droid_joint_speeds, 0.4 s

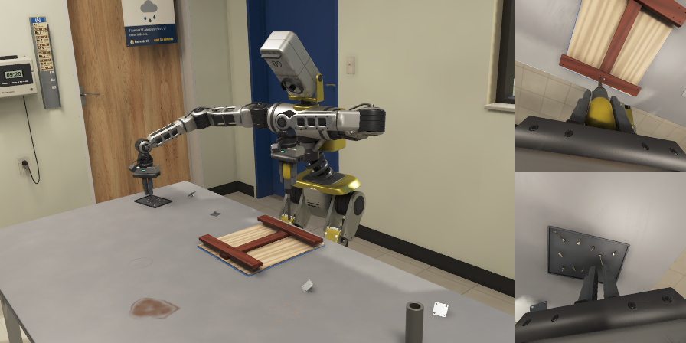R joints 79 77 -99 60 -82 72 -45, 387 -613 800, 0 0 -100, 45 -89 0, 11. L joints 111 45 -98 127 -75 87 80, 332 138 972, 1 0 -100, 0 -100 0, 34. Torso joints 362. Base. Camera 1685 1253 1529, -70 -65 -29, -67 74 -5

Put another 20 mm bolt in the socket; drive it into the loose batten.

[0.00, 0.00, 0.00, 0.00, 0.00, 0.00, 0.00, 0.90, -0.05, -0.01, -0.03, 0.00, -0.07, -0.04, 0.01, 0.78, 0.000, 0.000, 0.000, 0.000]
